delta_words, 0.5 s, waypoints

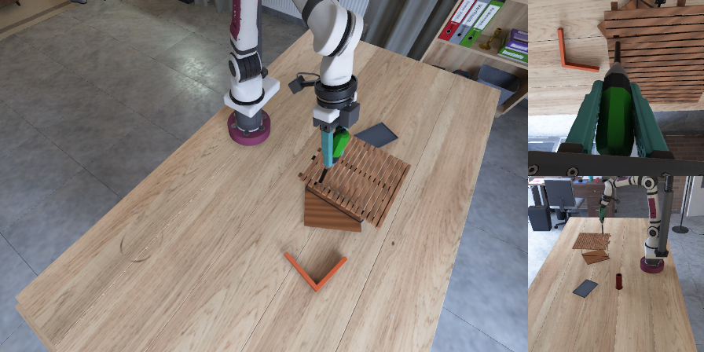R 156 419 294, 21 96 -20, 71 0 71, 31. Camera 725, 0 87 50, 100 0 0

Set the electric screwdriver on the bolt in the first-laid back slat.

R up 1 tipaway 0 close 10
